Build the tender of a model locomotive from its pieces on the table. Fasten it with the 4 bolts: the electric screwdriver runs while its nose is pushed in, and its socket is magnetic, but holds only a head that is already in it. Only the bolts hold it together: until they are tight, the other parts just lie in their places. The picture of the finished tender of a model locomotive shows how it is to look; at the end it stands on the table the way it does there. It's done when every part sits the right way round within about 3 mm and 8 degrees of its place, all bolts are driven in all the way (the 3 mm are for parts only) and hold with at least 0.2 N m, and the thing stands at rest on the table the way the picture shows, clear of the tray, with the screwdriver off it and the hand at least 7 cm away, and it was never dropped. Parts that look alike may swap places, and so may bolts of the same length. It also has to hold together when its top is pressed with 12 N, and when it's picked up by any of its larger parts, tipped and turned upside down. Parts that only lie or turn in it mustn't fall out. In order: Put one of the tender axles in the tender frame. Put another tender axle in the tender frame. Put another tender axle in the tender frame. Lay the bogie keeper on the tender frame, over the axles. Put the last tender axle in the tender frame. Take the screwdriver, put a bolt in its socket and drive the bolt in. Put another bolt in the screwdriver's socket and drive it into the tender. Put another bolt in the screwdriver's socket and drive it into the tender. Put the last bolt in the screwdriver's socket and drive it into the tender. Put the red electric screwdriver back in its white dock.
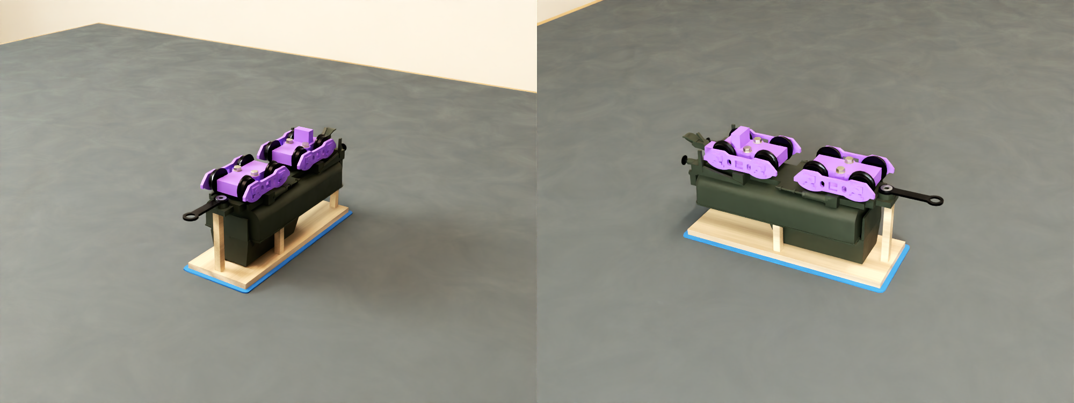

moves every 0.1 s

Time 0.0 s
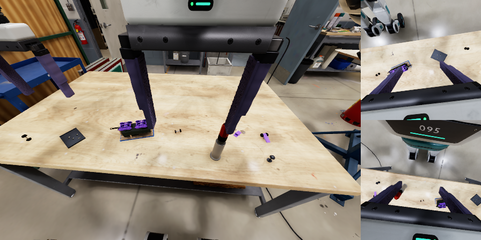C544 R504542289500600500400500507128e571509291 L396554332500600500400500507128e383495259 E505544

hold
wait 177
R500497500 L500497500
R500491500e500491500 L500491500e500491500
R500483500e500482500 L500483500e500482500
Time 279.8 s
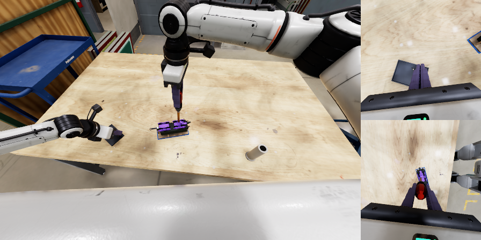C556 R497593332500600499478500402030e568528307 L418646325510591540597500475002e368550248 E498556

hold
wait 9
R500500501 L499497500
R500501502 L500492500
L502484500499499499500
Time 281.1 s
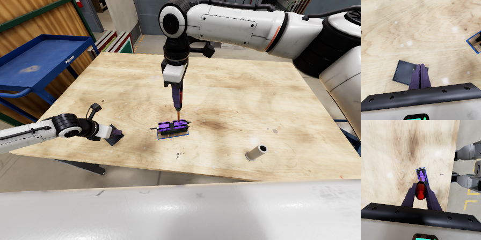C556 R497593332501600499478499402030e568528307 L419643325511591539597500475002e368549247 E498556

R499500499 L504477500496496498500
R499500497 L509476498493493496500
R501500498 L514478497491491494500
R502501500 L516479496490489493500
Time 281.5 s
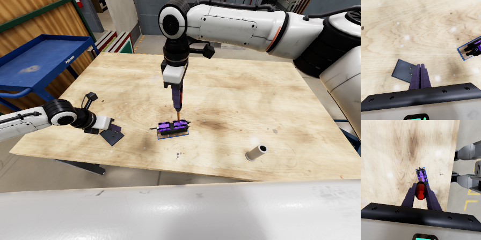C556 R497593332500600500478500402030e568528307 L423633324513594531599491487002e367546248 E498556

R501501502 L516479496489488493500
R499500502 L516480495489488493500
R499500500 L516480496489487493500
L516480496489487493500
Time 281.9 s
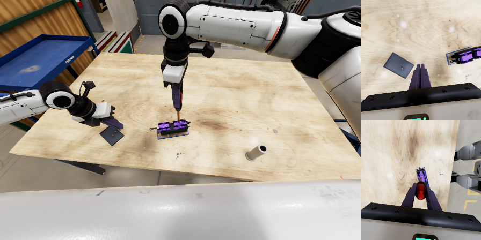C556 R497593332501600499478499402030e567529307 L430624322519596519597479509002e369545253 E498556

R500502499 L517479495489488493500
R500503500 L517478495489488493500
R500505500 L518479495489488493500
R500506500 L517480495489488493500
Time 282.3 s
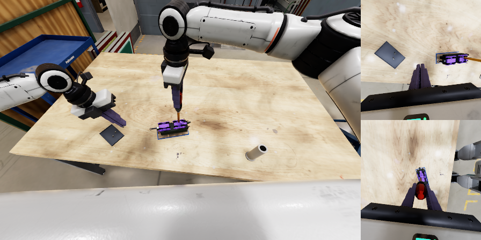C556 R497594332501600499478500402030e567529307 L438615320527596507591472530002e371544258 E498556

R500506500 L517479495489488492500e504494509
R500506500 L517480496489488492500
L517483496489488493500
L517490496489487493500
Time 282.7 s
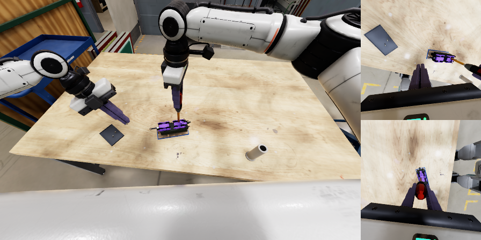C556 R497594332501600500478500402030e567529308 L445607318537593498580469551002e372542261 E498556

R500505500 L517499496489487493500
L517507496489487493500
L517511496489488492500
R500505500 L517513496489488492500
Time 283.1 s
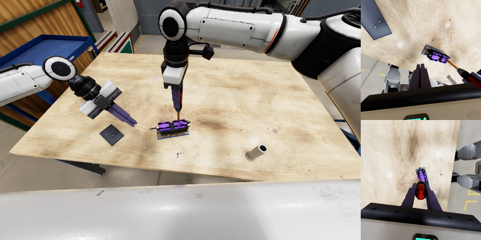C556 R497594332501600499478500402030e567529308 L452610316549587491565471570002e374545263 E498556

L517513496489488493500
L517513496490487493500
R500506500 L517513496490487493500
L516512496489488493500
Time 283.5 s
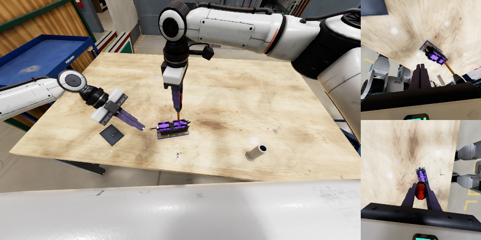C556 R497594332501600500478500402030e567529308 L460615314560579488547478585002e375549264 E498556

L516512496489488493500
L516512496489487493500e501507498
R500506500 L517512496490487492500
L516512497490488492500
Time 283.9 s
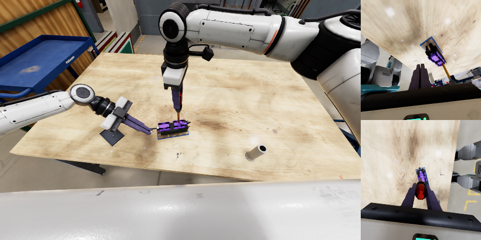C556 R497595332501600499478500402030e567530308 L466620313569571488530487594002e376554263 E498556

L516512497489488493500
L514508498491489494500
L510502499493492496500
L506497500496495497500
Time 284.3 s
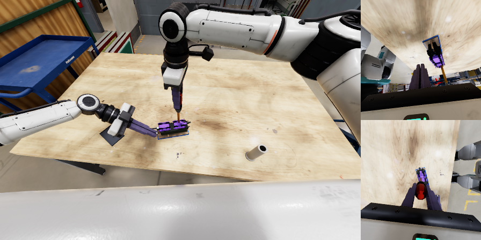C556 R497595332501600499478500402030e567530308 L473623312578562490514499599002e376558262 E498556

L503495499
L501496499
R500506500 L500497501500500500500
L500499501
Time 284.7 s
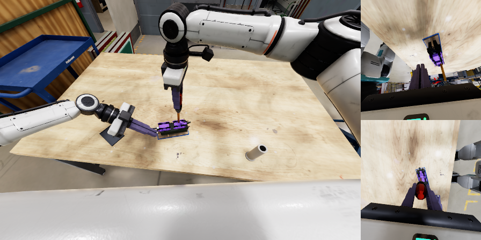C556 R497595332501600499478500402030e567530308 L473622311578561491512499599002e376558261 E498556

hold
hold
hold
hold
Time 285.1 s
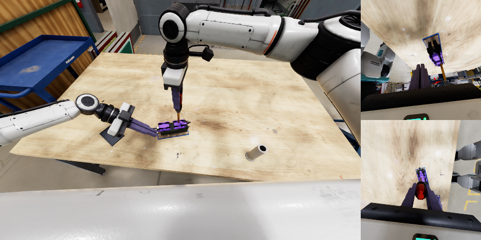C556 R497595332501600499478500402030e567530308 L473622312578561491512499599002e376558261 E498556

hold
hold
hold
hold
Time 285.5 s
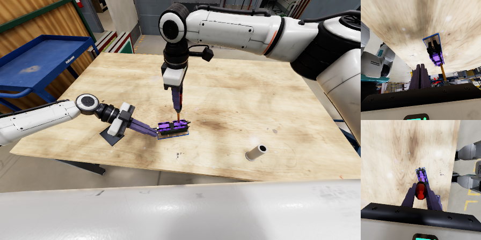C556 R497595332501600499478500402030e567530308 L473622311578561491512499599002e376558261 E498556

hold
hold
hold
hold
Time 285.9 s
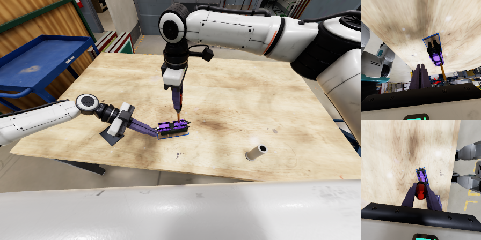C556 R497595332501600499478500402030e567530308 L473622311578561491512499599002e376558261 E498556

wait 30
R500504500
R500503500
R500500500
R500495500
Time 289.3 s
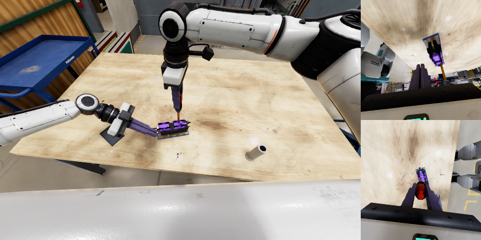C556 R497595332501600499478500402030e567529308 L473622311578561491512499599002e376558261 E498556

R500490500
R500481500
R498474498
R493475494500502500500
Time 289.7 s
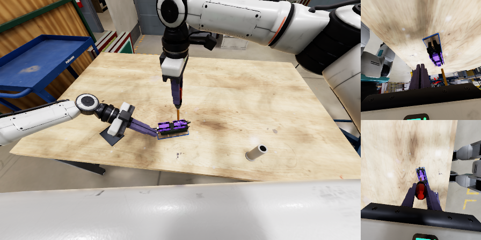C556 R496587331500600499478499402030e567526307 L473622311578561491512499599002e376558261 E498556

R484478488500504500500
R474484480500506500500
R468489475500508500500
R465492473500509500500e471490498
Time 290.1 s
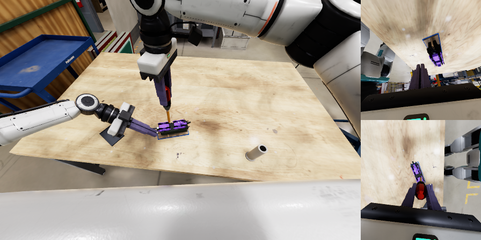C556 R485580322500600500468500405030e559523307 L473622311578561491512499599002e376558261 E498556

R467495474500509500500
R472498478500507500500
R480499485500505501500
R489500492
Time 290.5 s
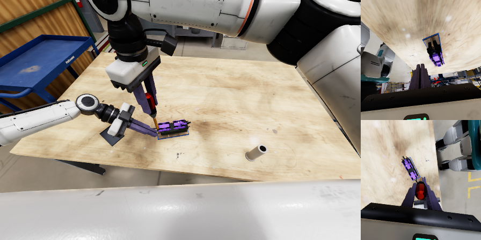C556 R474580314500600500459500409030e549520305 L473622311578561491512499599002e376558261 E498556

R496501496
hold
R500500500
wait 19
R500500499
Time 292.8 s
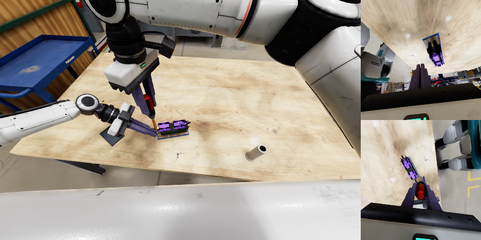C556 R474580313500600500459500409030e548521305 L473622311578561491512499599002e376558261 E498556

R501500497
R502501495
R502502494
R502503496
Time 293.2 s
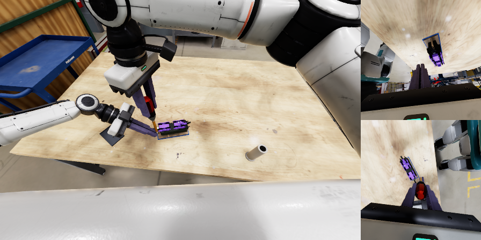C556 R474581312500600500459500409030e549521306 L473622311578561491512499599002e376558261 E498556

R501503498
R500503499500498500500
R500502500500495500500
R500501500500492500500
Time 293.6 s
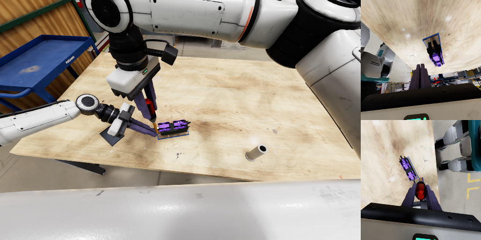C556 R474583311500600500462500407030e549522306 L473622311578562491512499599002e376558261 E498556

R500500500500490500500
R500500499500489500500 L500499500
R500500499500489500500
R500500499500490500500
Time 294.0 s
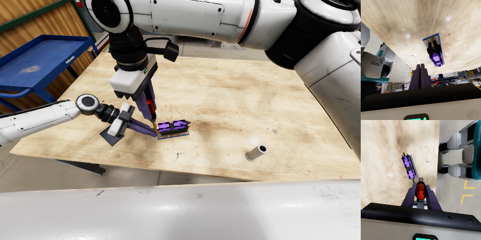C556 R474583311500600500478500403030e549523306 L473622311578562491513499599002e376558261 E498556

R500500499500490500500
hold
hold
R501500500500505500500e500496499
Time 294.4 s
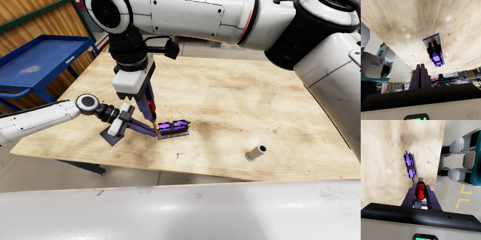C556 R474583311500600500486500401030e549523306 L473622311578562491513499599002e376558261 E498556

R501500500500512500500
R501500500499516500500
R500499500500517500500
R500500500500518499500
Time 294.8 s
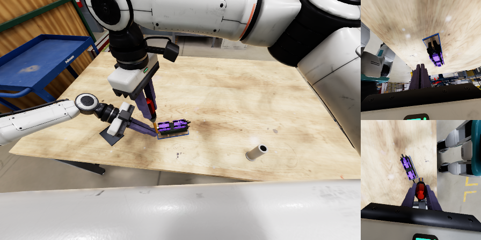C556 R475582311500600500466500406030e550521306 L473621311578562491512499599002e376557261 E498556

R500500500500518500500
R500500500500517500500
R500500500500517500500
R500500500499518500500
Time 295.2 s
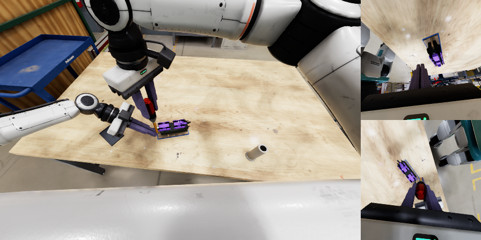C556 R475582311500600500442500419030e549521306 L473621311578562491512499599001e376557261 E498556

R500500500500518500500e500496499
R500500500500517500500
R500500500500517500500
R500499500500517500500
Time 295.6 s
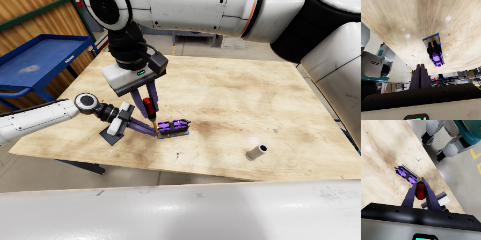C556 R475582311500600500422500437030e550519305 L473621311578562491512499599001e376557261 E498556

R500499500500517500500
R500499500500518500500
R500499500500517500500
R500499500500513500500
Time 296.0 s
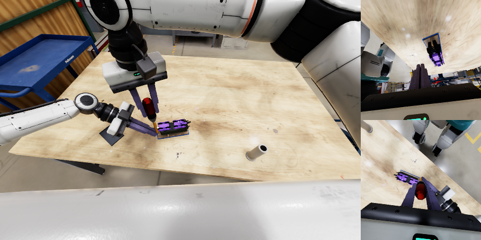C556 R475582311500600500409500460030e550519305 L473621311578561491512499599001e376557261 E498556

R500499500500509500500
R500499500500502500500e500496500
R500499500500495500500
R500500500500494500500
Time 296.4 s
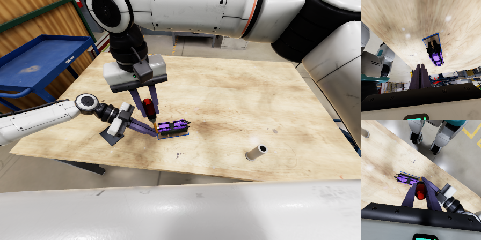C556 R475583311500600500407500463030e550519305 L473622311578561491512499599002e376558261 E498556

R500500500500496500500
R500499500
hold
R500500500
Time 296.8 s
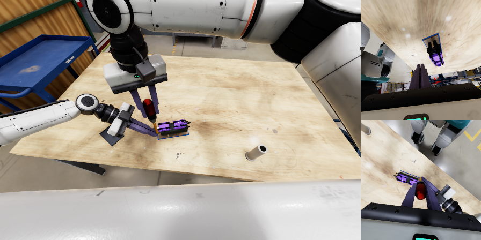C556 R475583311500600500408500460030e550520305 L473622311578561491512499599001e376558261 E498556

hold
hold
hold
hold
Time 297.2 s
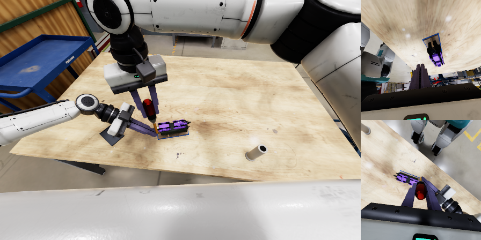C556 R474583311500600500408499460030e550520305 L473622311578561491512499599001e376558261 E498556

hold
hold
hold
hold
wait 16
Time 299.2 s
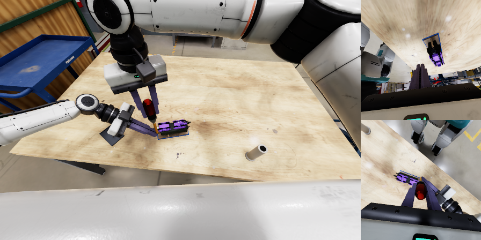C556 R475583311500600500408499460030e550520305 L473622311578561491512499599001e376558261 E498556

hold
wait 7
L500500500500500500515
L500500500500500500508
hold
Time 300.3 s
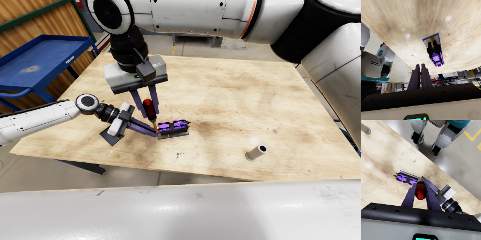C556 R475583311500600500408499460030e550520305 L473622311578561491512499599007e376558261 E498556

hold
L498499500
L493496501
R502499501 L486493502500501501500
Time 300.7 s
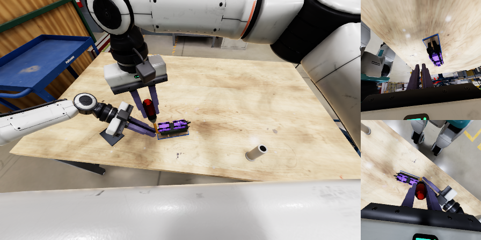C556 R475583311500600500408500460030e550520305 L472621312578561491512499599009e375557261 E498556

R504499503 L478490502502502503500
R510500506 L475490503504504505500
R517500510 L477492503506507508500
R523501515 L479495504508509511500
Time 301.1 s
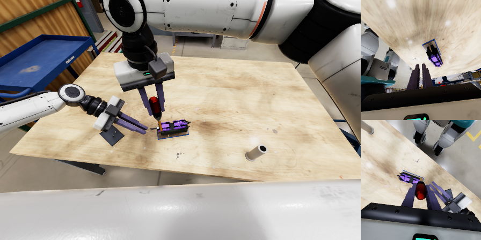C556 R480584315500600500408500460030e554520306 L461617313571569489520494598009e373553258 E498556

R526501518 L481497503509510512500e499486504
R527502519 L480497503509510512500
R527502519 L479497503509510512500
R525503518 L480497504508510512500
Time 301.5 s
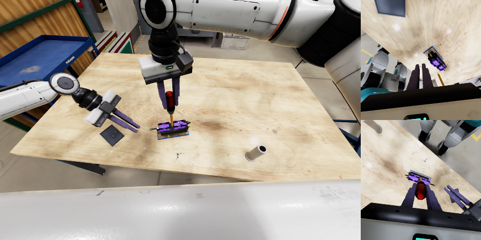C556 R490585322499600500408499460030e564522307 L453616314558581490535487593009e372548259 E498556

R523505516 L480497505508510512500
R517508512500500499500 L480498504509511512500
R510510506 L480497504509511512500
R504509503 L479498504509510512500
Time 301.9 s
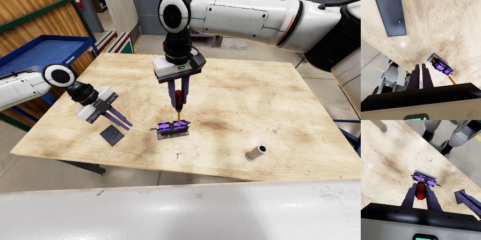C556 R498589328500600500408500460030e570525307 L443615316538592494554483583009e372545260 E498556

R501507501 L480503504509510512500
R500505500 L480508504509510512500
L480513504509510511500
L480516503509510511500
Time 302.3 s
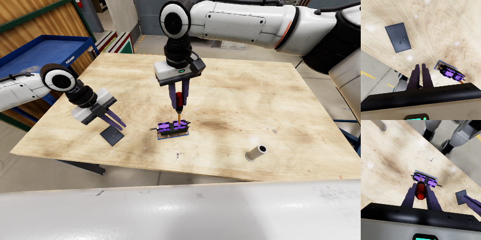C556 R498591328500600500408500460030e570526307 L434619318521598503568483571009e372544259 E498556

L479517503509510512500
L479517503509510512500
L479517503509510512500
L480517503509510512500
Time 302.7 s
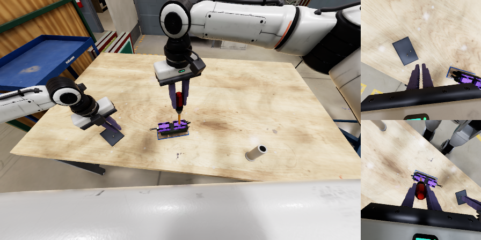C556 R498591328500600500408500460030e570526307 L426626319507599512580487559009e371545257 E498556

L481516504509510512500e498500496
L481516504509509512500
L482515504509509511500
L485517503508508509500
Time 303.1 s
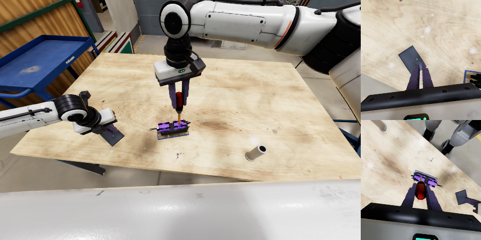C556 R498591328500600500408500460030e570526307 L417634321491596527590496544009e370546255 E498556

L488518502506506507500
L493516501503504505500
L497513500
L500508500
